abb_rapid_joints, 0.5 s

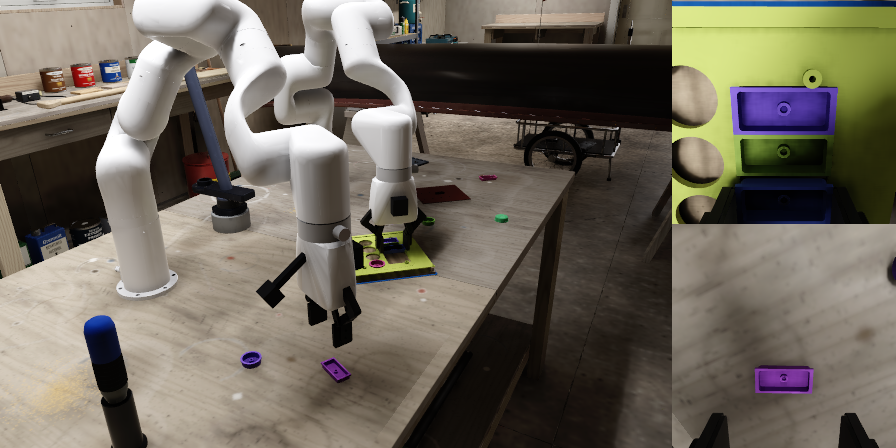R joints 48 29 -59 117 33 52 -94, 561 -383 101, 0 1 -100, -91 42 0, 62. L joints 34 23 3 120 -2 37 170, 465 29 45, 0 0 -100, 74 67 0, 52. Camera 950 -951 555, -50 77 -39, 85 53 -4
T_ROB_R: MoveAbsJ [48.2,29.3,-59.0,117.2,32.5,51.8,-93.8], vmax, fine, tool0;
T_ROB_R: g_MoveTo 61.8;
T_ROB_L: MoveAbsJ [33.6,22.5,3.1,120.4,-2.1,37.1,170.0], vmax, fine, tool0;
T_ROB_L: g_MoveTo 52.1;

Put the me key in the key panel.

T_ROB_L: MoveAbsJ [33.7,23.1,3.0,120.5,-2.1,36.6,170.0], vmax, fine, tool0;
T_ROB_L: g_MoveTo 43.5;
